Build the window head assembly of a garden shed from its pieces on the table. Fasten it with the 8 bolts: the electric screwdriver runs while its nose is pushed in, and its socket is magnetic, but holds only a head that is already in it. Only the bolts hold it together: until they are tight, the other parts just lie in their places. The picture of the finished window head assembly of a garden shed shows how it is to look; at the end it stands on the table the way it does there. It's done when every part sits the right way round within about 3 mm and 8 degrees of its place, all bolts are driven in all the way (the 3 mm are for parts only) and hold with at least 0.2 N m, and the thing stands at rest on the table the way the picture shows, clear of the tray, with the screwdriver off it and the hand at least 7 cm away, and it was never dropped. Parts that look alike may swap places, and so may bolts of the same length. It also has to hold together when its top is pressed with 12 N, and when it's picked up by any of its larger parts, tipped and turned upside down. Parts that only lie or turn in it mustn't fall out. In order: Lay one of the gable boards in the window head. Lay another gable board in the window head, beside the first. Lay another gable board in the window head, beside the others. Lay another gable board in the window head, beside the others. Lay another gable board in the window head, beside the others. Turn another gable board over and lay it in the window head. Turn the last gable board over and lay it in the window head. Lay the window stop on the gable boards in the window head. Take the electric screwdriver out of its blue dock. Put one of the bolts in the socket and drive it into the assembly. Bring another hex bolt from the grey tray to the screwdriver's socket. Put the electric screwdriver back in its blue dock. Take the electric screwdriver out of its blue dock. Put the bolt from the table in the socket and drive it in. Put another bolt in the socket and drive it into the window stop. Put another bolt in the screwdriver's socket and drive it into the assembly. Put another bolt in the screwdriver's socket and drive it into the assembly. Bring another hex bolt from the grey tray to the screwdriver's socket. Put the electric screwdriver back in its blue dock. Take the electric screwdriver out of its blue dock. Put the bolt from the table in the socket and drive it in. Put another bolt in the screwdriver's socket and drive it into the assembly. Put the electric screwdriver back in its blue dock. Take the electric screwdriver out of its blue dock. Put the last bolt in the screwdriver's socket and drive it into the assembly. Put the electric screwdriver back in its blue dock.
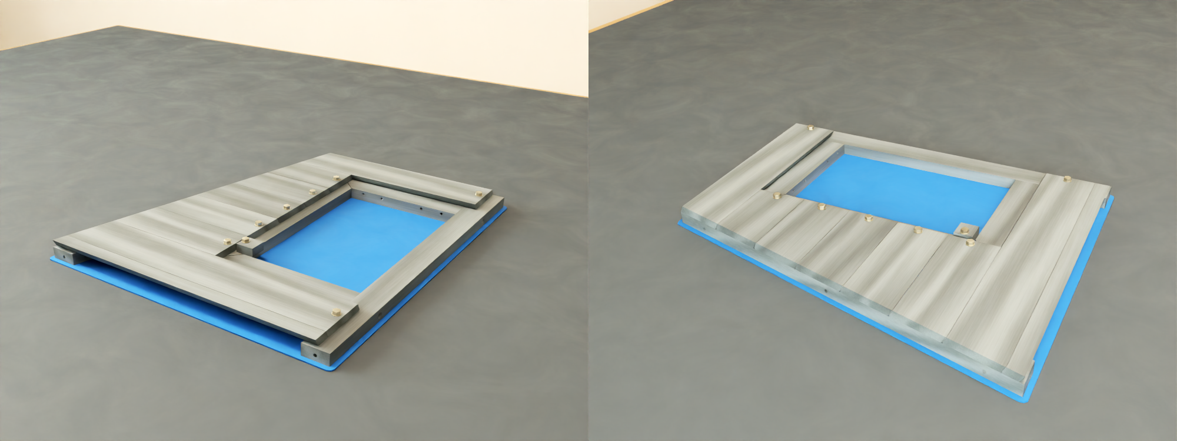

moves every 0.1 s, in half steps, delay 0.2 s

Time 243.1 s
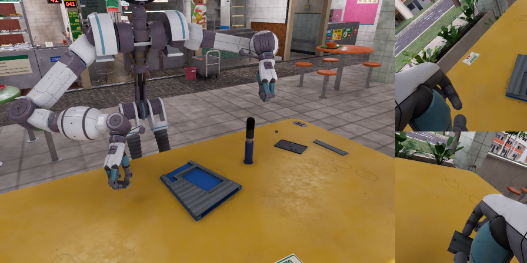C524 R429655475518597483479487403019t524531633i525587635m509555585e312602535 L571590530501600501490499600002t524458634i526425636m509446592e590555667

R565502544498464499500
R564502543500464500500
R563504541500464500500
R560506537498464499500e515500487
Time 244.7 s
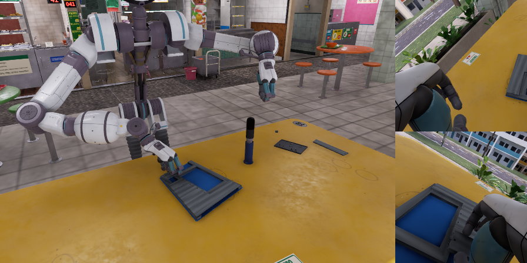C524 R472665502522597499570483431019t524531633i525587635m509555585e325602525 L572590530501600501490499600002t524458634i526425636m509446592e590555667

R498508499
hold
R501500498500498500500
hold
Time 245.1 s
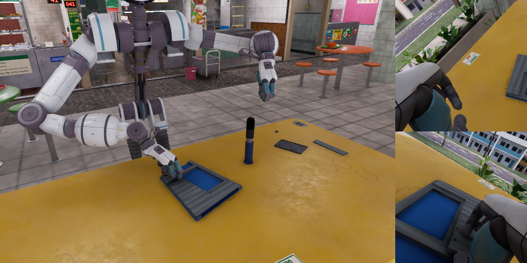C524 R471667502523597499570483431019t524531633i525587635m509555585e325603526 L571590530501600501490499600002t524458634i526425636m509446592e590555667

hold
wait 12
R499502502
R501506503502500501500
R502508501
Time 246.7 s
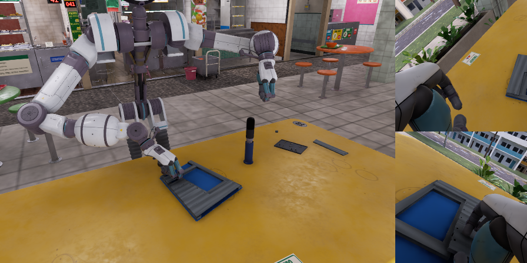C524 R471667502523597499571483431019t524531633i525587635m509555585e325603526 L571590530501600501490499600002t524458634i526425636m509446592e590555667

R502508501
R502506501501502498500
R500504500
R500502500500500500500e501494494
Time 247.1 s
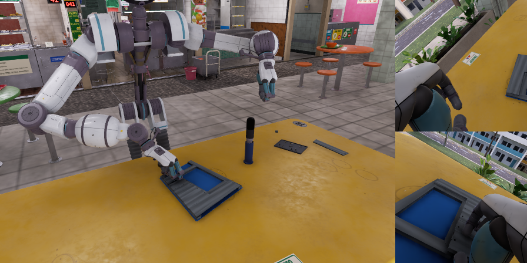C524 R471669503523597500571484431019t524531633i525587635m509555585e326604526 L572590530501600501490499600002t524458634i526425636m509446592e590555667

hold
hold
hold
hold
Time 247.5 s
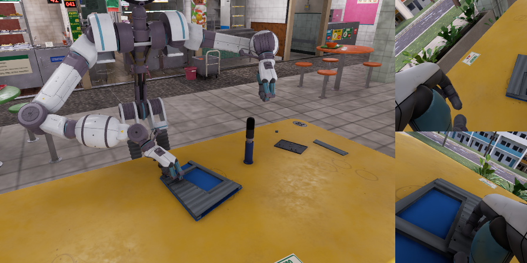C524 R472669503523597500570484431019t524531633i525587635m509555585e326603525 L572590530501600501490499600002t524458634i526425636m509446592e590555667

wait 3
Rt500501500i500499500
Rt500499500i500501500
hold
Rt500499500i500501500
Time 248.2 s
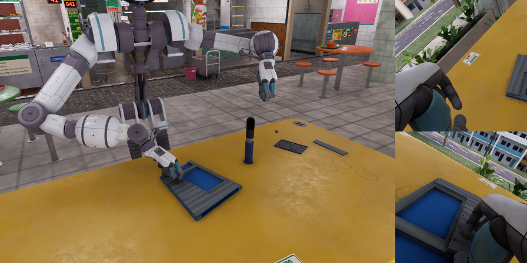C524 R472669503523597500570484431020t524531633i525587635m509555585e326603525 L571590530501600501490499600002t524458634i526425636m509446592e590555667

Rt500498500i500502500
Rt500497500i500503500
Rt500496500i499505500
Rt500496500
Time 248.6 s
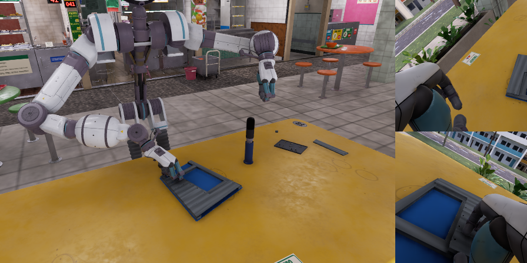C524 R472669503523597500570484431024t524528633i525590635m509555585e326603525 L571590530501600501490499600002t524458634i526425636m509446592e590555667

Ri500502500m500500504
Rm500500506
R500496500504500506500i500499500
R503490499507502512500
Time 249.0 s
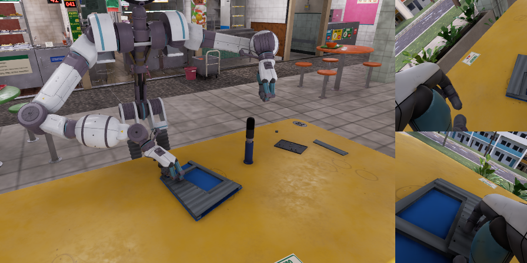C524 R472669503523597500570484431028t524525633i525592635m509555588e326603525 L571590530501600501490499600002t524458634i526425636m509446592e590555667

R504488497508502515500m500500501
R504490497509502518500i500499500m500500502
R503492495507502514500t500504501i501496500
R503496493i501495500
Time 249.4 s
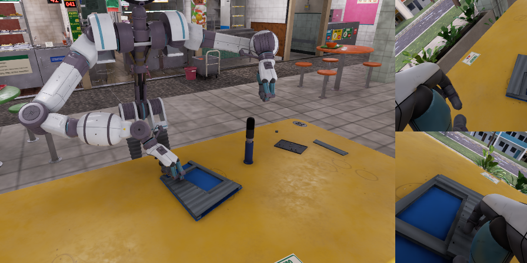C524 R472667502513599506570495429028t524525633i524591635m509555591e331601520 L571590530501600501490499600002t524458634i526425636m509446592e590555667

R501500494t500503500i500499499
Rt500504498i500495498m500500499
Rt500509497i501491497m500499496
Rt501511497i502488497
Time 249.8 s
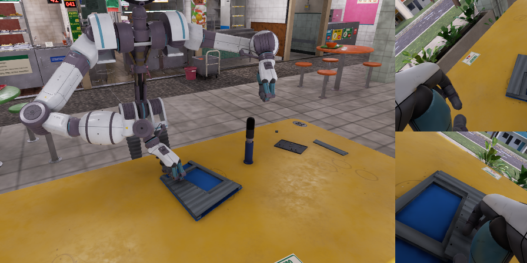C524 R472667501510599507570498429020t524530632i525586634m509555592e332600519 L571590530501600501490499600002t524458634i526425636m509446592e590555667

Rt501516496i502485495m500500496
Rt502515495i503486494m500500496
Rt501512496i502489496m500500496
Rt501507499i501494500m500500496
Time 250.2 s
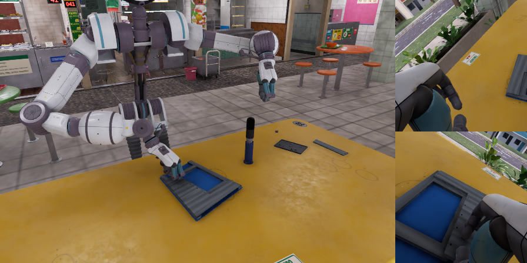C524 R472667501510599507570498429000t525546628i528570629m509554587e332600519 L572590530501600501490499600002t524458634i526425636m509446592e590555667

Rt498488506i497512507m500500507
Ri497513507m500501508
Rm500500507
hold
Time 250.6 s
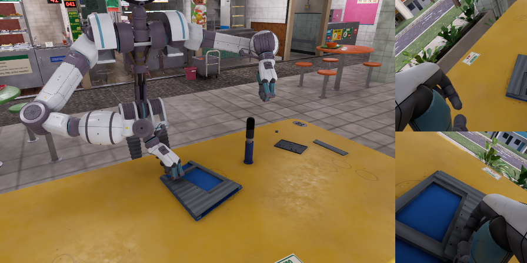C524 R472667501510599507570498429003t525542632i527575634m509554591e332600519 L571590530501600501490499600002t524458634i526425636m509446592e590555667

hold
Rt500504500i500497500
Rt500502500i500499500
Rt501507498i501495498m500500498
Rt501511496i502491496m500500496
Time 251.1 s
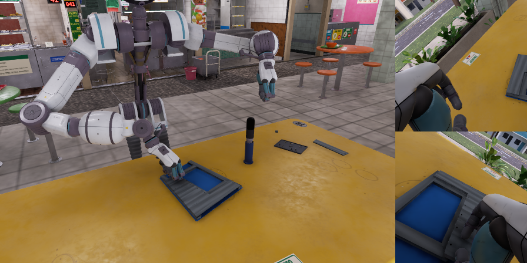C524 R472667501510599507570498429007t524539633i526578635m509554592e332600519 L571590530501600501490499600002t524458634i526425636m509446592e590555667

Rt502514494i503487494
Rt501510496i502490496m500500496
Rt499493504i498505504m500500499
R500506500i498507504m500500505
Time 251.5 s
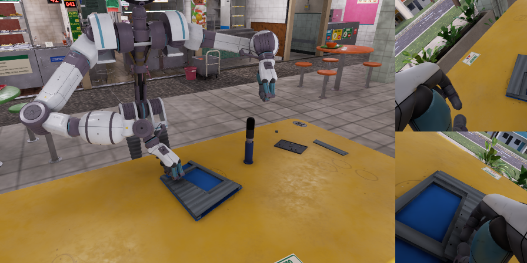C524 R472667501510599507570498429000t525551629i529568631m509554589e332600519 L571590530501600501490499600002t524458634i526425636m509446592e590555667

R500508500
R500506500m500500503
Rm500501501
Rt500499500
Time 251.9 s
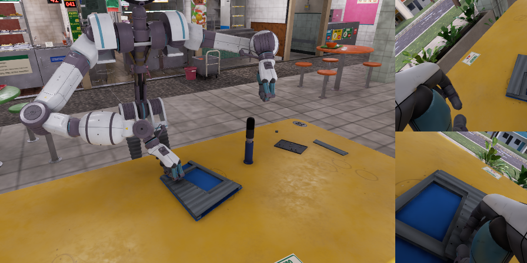C524 R472668501510599507570498429001t524543633i527575635m509554593e332601519 L571590530501600501490499600002t524458634i526425636m509446592e590555667

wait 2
R500502500
R503508499
R503512499
R501514498
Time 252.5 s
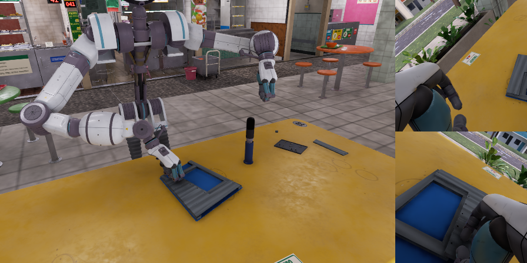C524 R472669501510599507570498429002t524542633i527575635m509555593e333601519 L571590530501600501490499600002t524458634i526425636m509446592e590555667

R500514500
R500512500
R498508499t500500501
R496506498t500502500i500498500m500500497
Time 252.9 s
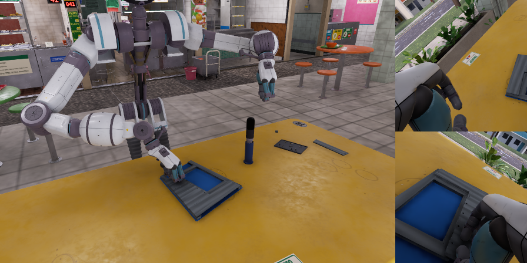C524 R472669501510599507570498429002t524542632i527575634m509555593e333601520 L571590531501600501490499600002t524458634i527425636m509446592e590555667

Rt500504499i500496499m500499496
R503506499
R504506500t500502500m500500496
R503504504t500500501i500500501m500500496
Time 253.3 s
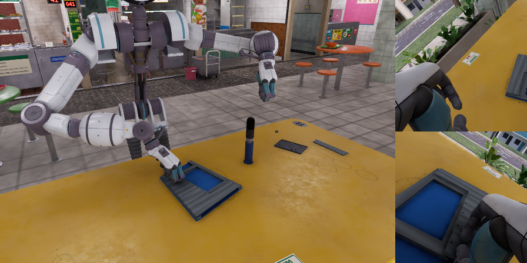C524 R472669501510599507570498429000t524545631i527571634m509554589e333601520 L571590530501600501490499600002t524458634i527425636m509446592e590555667

R500504504t500499502i500502501m500500496
Rt500498502m499500497
R498506499m499500499
Rt500498501i499502501m500500501
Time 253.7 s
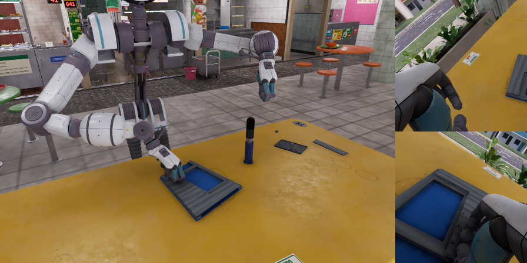C524 R472669501510599507570498429000t524545632i527572634m509554585e333602520 L571590530501600501490499600002t524458634i527425636m509446592e590555667

Rm500500503
Rm500500504
Rt500499501
Rm500500503e500584580
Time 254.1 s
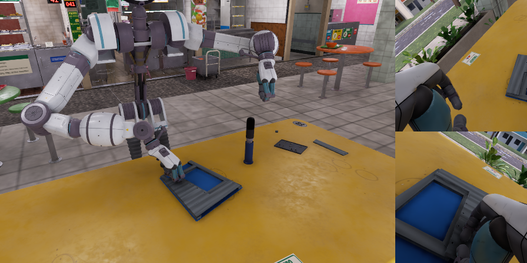C524 R472669501510599507570498429000t524543632i527574635m509554587e333601520 L571590530501600501490499600002t524458634i527425636m509446592e590555667

R500504500
R496500500m500500502
R495488491500500500500t500499501
R494474480
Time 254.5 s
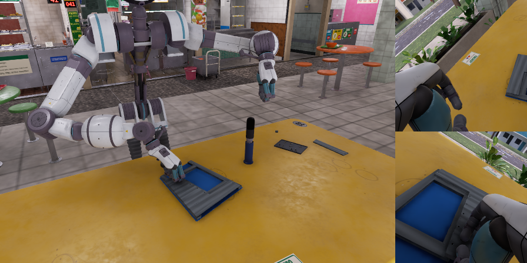C524 R472669501510599507570498429001t525543633i527574635m509554590e333612529 L571590531501600500490500600002t524458634i526425636m509446592e590555667

R492464465t500499500i500501500m500500503
R486462454
R483466452
R487476463
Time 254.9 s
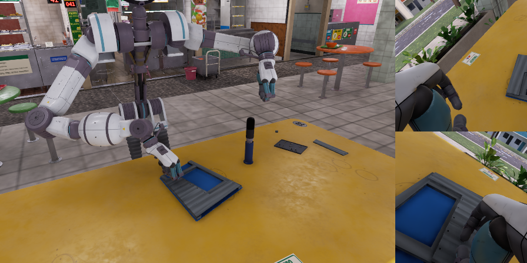C524 R470662494510599507570498429002t524542633i527575635m509554593e331607526 L572590530501600501490499600002t524458634i526425636m509446592e590555667

R492488479
R498494490
hold
hold
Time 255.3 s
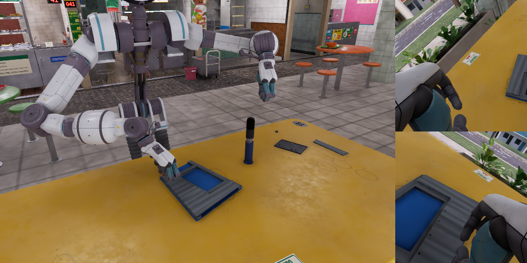C524 R468658489510599508570498429002t524542633i527575635m509554593e330604524 L571590530501600501490499600002t524458634i526425636m509446592e590555667

hold
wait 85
Lt500505506i498493508
Lt500521517i496476518
Lt501537520i495457518
